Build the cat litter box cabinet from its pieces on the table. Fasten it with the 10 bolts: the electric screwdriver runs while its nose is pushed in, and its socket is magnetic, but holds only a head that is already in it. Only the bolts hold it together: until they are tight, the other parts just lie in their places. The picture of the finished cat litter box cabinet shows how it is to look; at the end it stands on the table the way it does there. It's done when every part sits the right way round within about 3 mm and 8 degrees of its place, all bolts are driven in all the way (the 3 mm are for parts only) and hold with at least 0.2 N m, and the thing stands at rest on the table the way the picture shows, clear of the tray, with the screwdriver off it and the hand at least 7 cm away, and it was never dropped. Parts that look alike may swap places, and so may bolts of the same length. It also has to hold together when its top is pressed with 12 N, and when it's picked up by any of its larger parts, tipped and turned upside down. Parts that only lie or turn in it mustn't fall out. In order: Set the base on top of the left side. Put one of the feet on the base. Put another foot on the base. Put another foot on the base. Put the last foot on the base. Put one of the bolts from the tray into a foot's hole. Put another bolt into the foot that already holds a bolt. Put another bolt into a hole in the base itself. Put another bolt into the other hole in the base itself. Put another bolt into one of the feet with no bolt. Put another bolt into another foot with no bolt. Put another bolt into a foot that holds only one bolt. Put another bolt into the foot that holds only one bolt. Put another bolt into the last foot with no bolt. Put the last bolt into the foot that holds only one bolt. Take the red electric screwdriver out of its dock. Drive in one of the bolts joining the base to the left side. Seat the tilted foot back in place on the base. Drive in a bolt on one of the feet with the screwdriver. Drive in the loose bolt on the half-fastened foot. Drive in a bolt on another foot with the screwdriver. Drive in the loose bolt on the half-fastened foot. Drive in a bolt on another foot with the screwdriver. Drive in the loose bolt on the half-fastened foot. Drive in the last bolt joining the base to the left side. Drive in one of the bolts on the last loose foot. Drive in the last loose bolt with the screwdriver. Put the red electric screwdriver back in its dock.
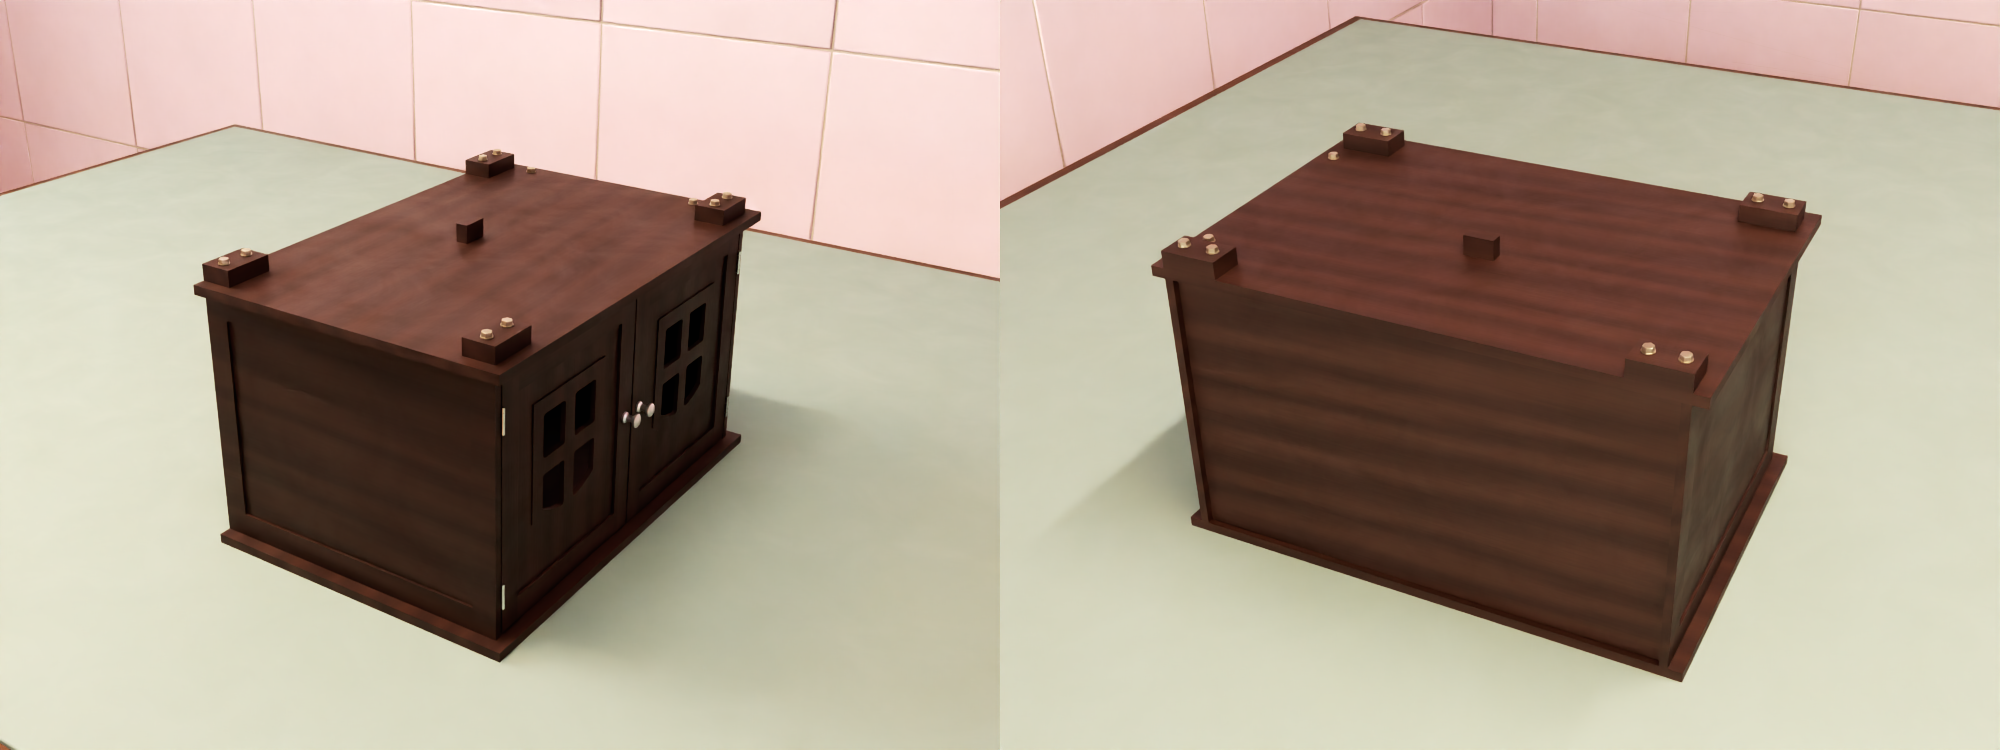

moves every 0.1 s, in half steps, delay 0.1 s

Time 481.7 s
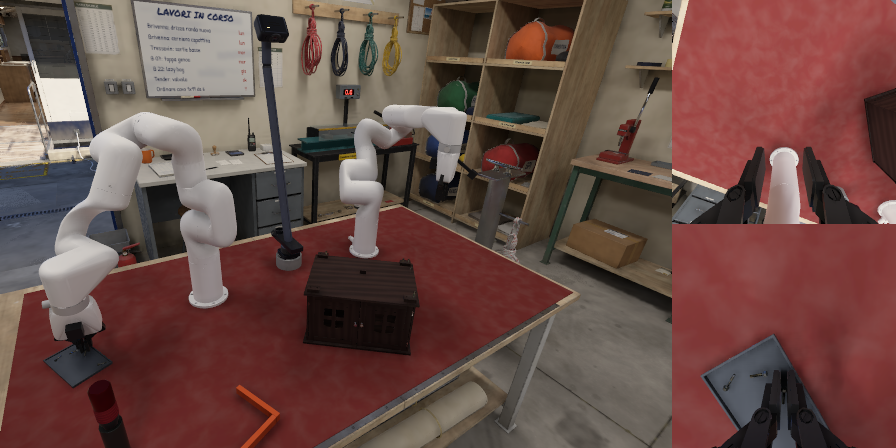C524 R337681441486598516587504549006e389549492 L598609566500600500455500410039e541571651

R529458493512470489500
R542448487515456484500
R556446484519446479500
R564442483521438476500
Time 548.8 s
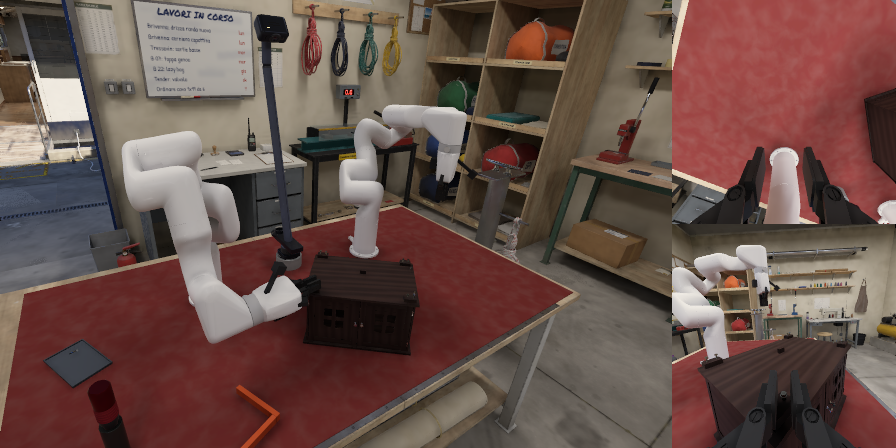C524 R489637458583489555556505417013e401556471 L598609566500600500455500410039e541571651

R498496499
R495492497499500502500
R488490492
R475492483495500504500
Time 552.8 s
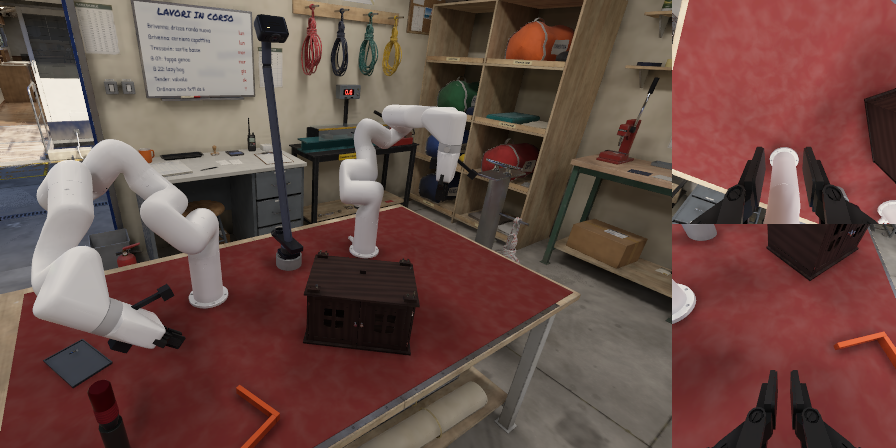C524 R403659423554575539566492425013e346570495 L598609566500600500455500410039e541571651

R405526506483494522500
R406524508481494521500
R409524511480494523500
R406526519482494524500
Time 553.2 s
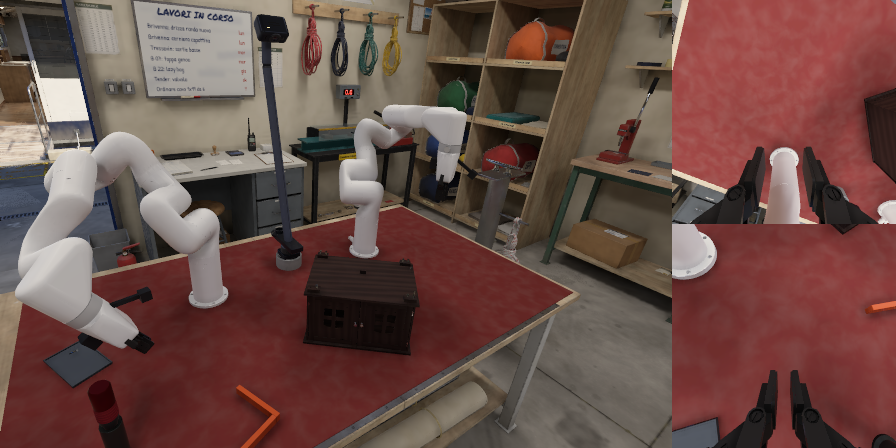C524 R383664424540586531570492429013e348567503 L598609566500600500455500410039e541571651

R406526522483492522500e523480544
R404526525483494522500
R406526529483494522500
R410526531485494523500
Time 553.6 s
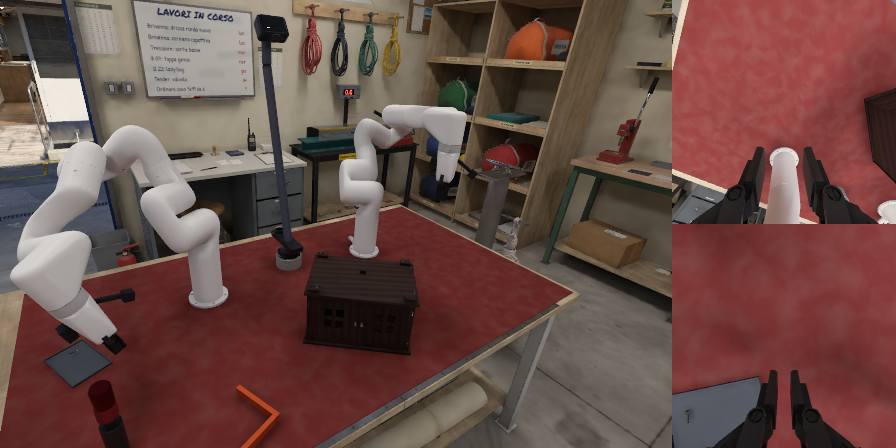C524 R363669429525595521574495433013e352564513 L598609566500600500455500410039e541571651

R413526534485494523500
R417524539483494522500
R419524540483494522500
R425524534486494522500
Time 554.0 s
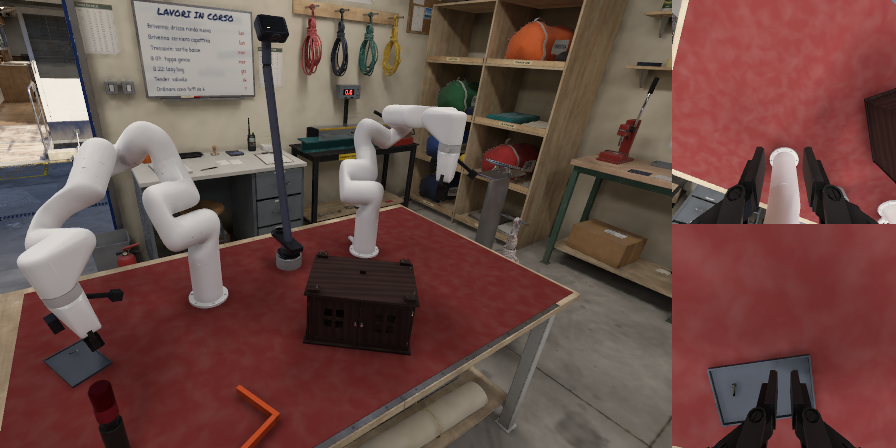C524 R345674436509599510578500437013e357562523 L598609566500600500455500410039e541571651

R442524526488494518500
R458524520491496513500
R478520512496498507500
R489516505498500503500
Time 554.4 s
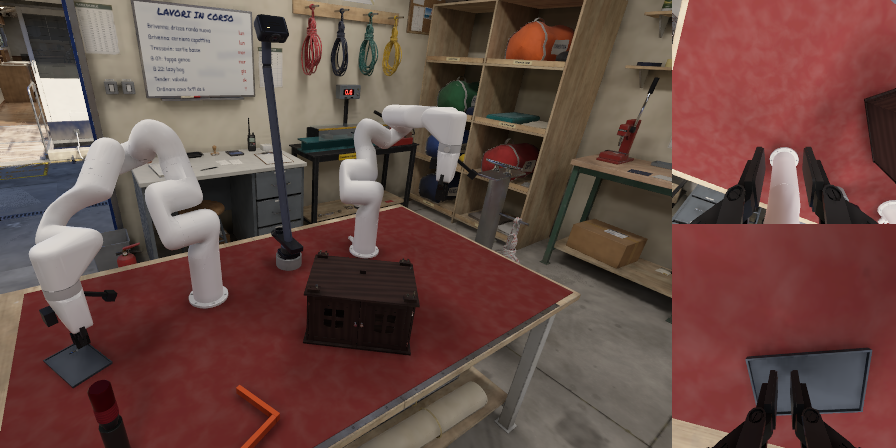C524 R334679441497600503580504440013e358562525 L598609566500600500455500410039e541571651

R496510502
hold
hold
hold
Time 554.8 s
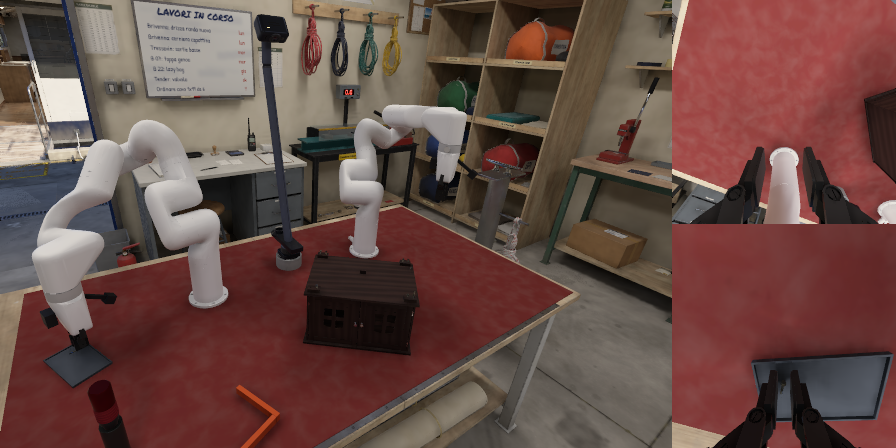C524 R333681442497600503580504440013e358562525 L598609566500600500455500410039e541571651

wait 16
R500500500500500500497
hold
R498502499
R498506499
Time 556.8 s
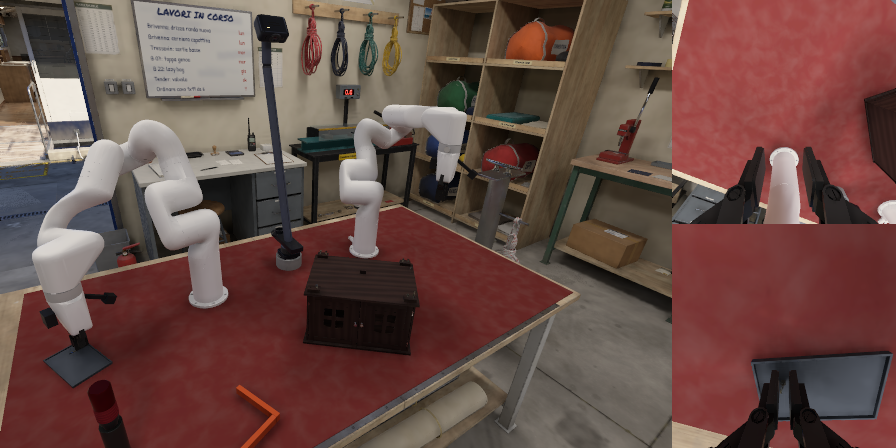C524 R333681442497600503580504440010e358562525 L598609566500600500455500410039e541571651

R498508499
R498510499
R497510498
R498510499
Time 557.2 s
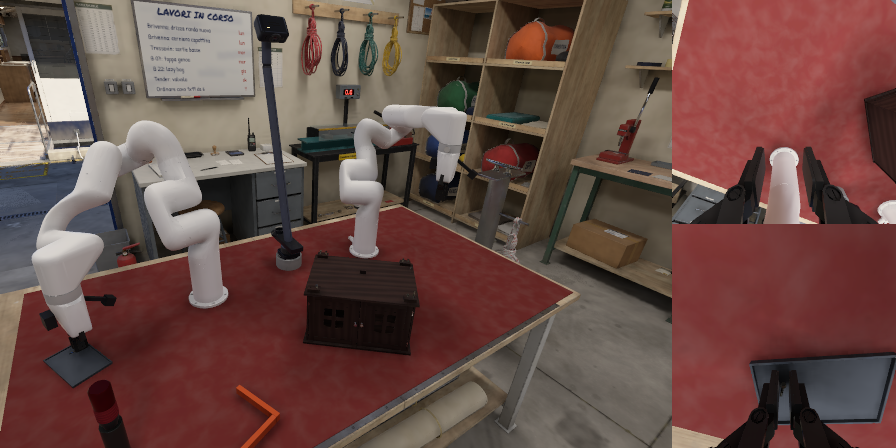C524 R333683442497600503580504440010e357563524 L598609566500600500455500410039e541571651

R498508499
R500506500
hold
hold
hold
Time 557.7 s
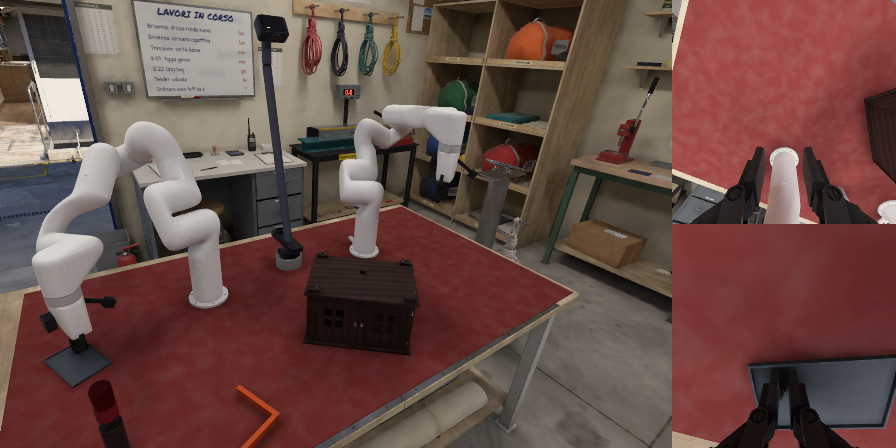C524 R333684441497600502580504440010e356563523 L598609566500600500455500410039e541571651

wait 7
R500502500500500500490
hold
hold
hold
hold
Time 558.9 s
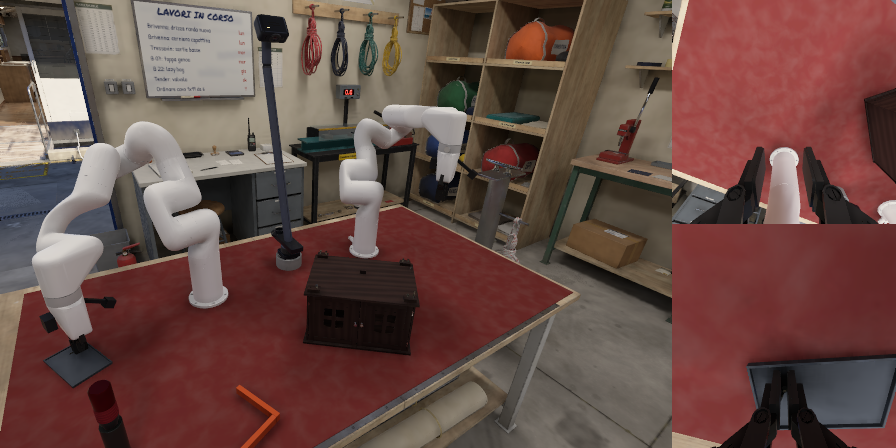C524 R333684441497600502580504440006e356563523 L598609566500600500455500410039e541571651

hold
R499502502
hold
hold
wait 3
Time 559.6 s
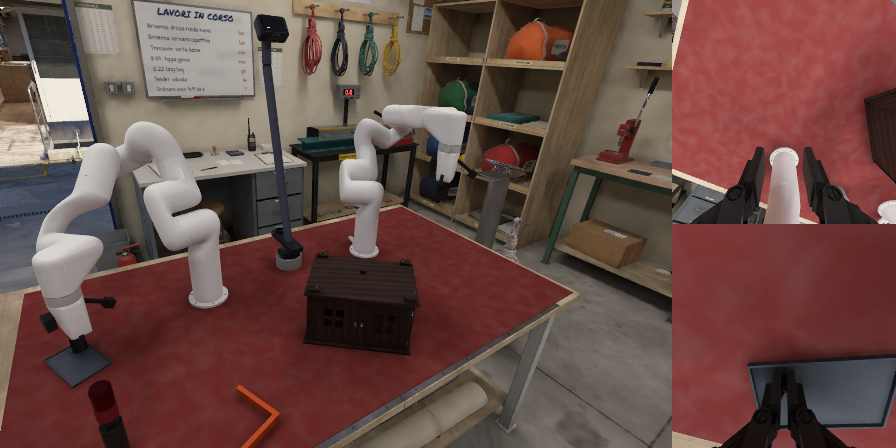C524 R333684441497600502580504440006e356563523 L598609566500600500455500410039e541571651

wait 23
R501500503
R501496503
R504490501502500501500
R511482495503498499500
R524476489507498497500
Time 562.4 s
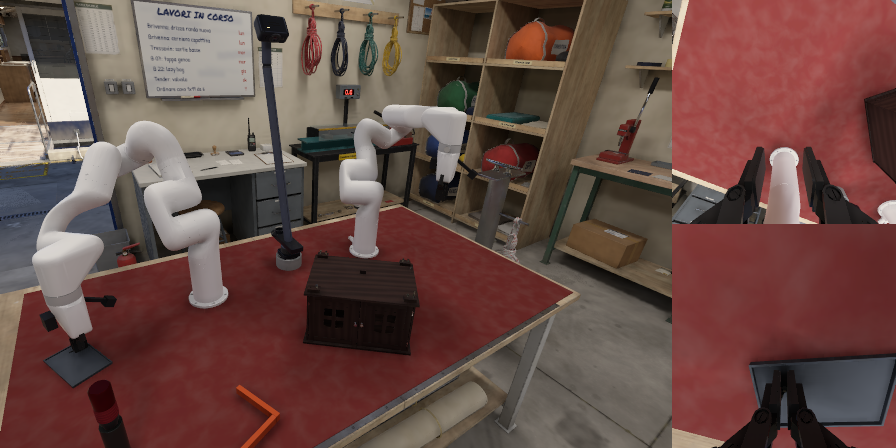C524 R334682441497600503580504440006e357562524 L598609566500600500455500410039e541571651

R536472485511496495500
R554470476515494496500
R577470467520494492500
R591468460524492489500
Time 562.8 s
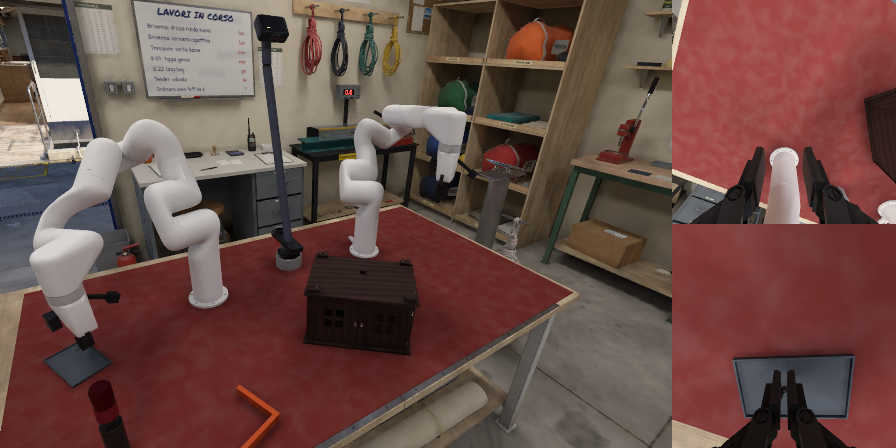C524 R344677437500599512582507443006e358561519 L598609566500600500455500410039e541571651

R599468460526492486500
R598468464526492486500
R604466466526492486500
R604466470526492486500
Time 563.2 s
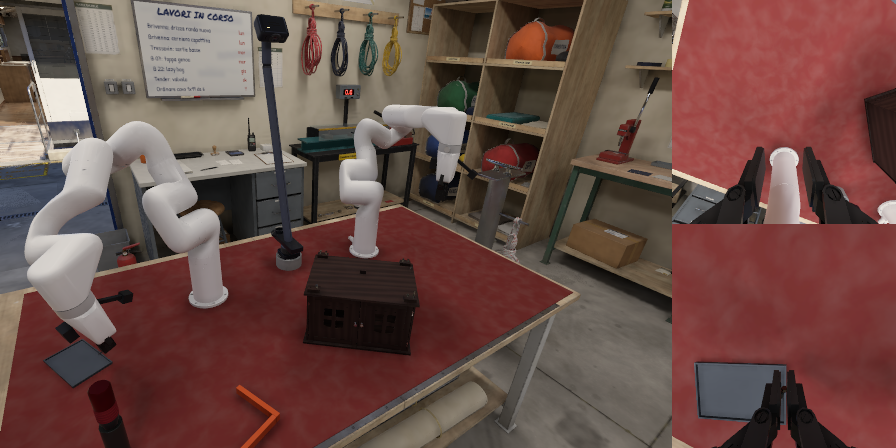C524 R365670429508595530586509449006e356561505 L598609566500600500455500410039e541571651

R609466474526490486500
R611466480526492486500
R607468487524492485500
R600470494523494484500
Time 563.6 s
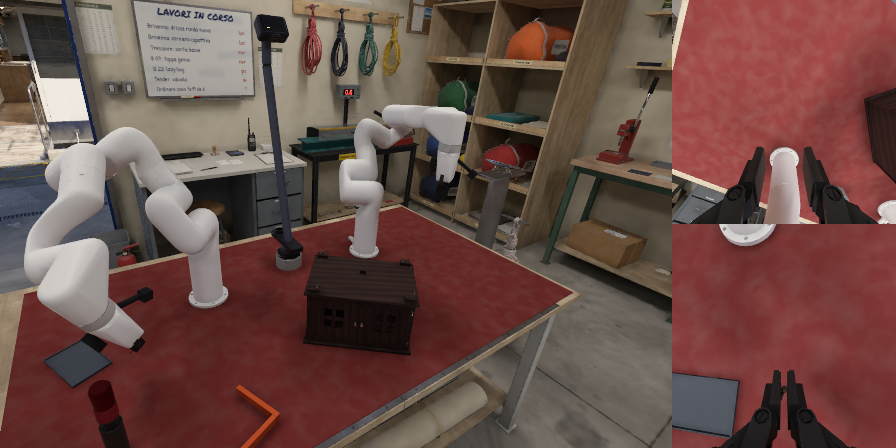C524 R387663425514587547590509456006e355563490 L598609566500600500455500410039e541571651

R605468497523494484500
R605466500524494485500
R608466504525494483500
R609468510525494483500
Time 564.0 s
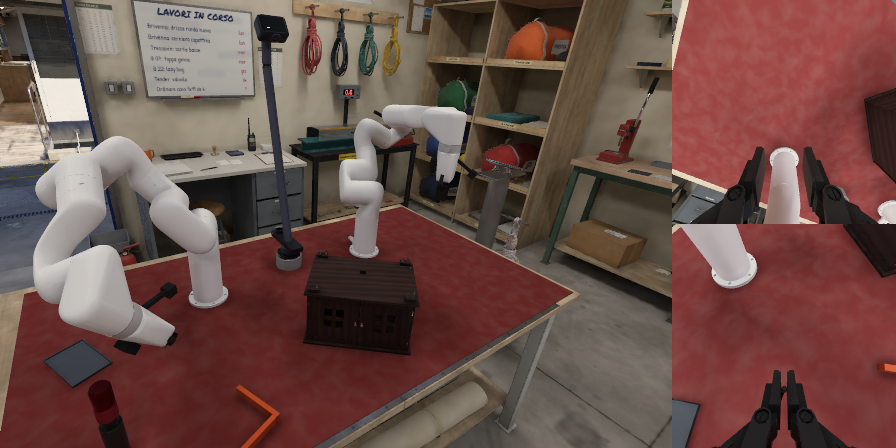C524 R409656425521576561592505462006e356568476 L598609566500600500455500410039e541571651

R607470516524494482500
R601472521523494484500
R599472525521496483500
R602470531521496483500
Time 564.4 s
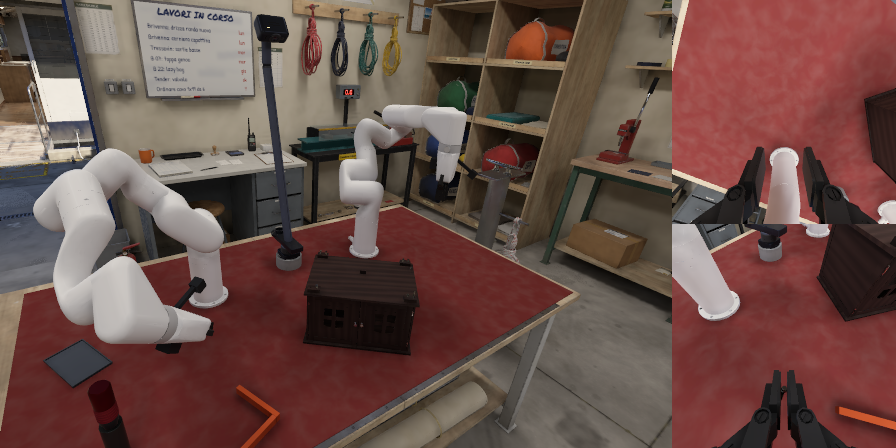C524 R431650429526563574594500466006e359574465 L598609566500600500455500410039e541571651

R599470535522496481500
R600468537523496479500
R598468544523498479500
R596470551524498482500
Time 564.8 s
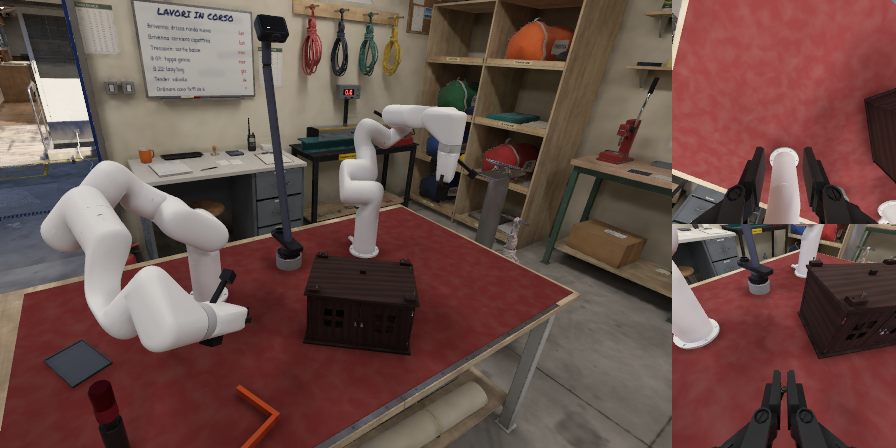C524 R451643437531546583595493469006e362580456 L598609566500600500455500410039e541571651

R594468557522498481500
R592466561523498479500
R586464559522500481500
R579468557521500483500
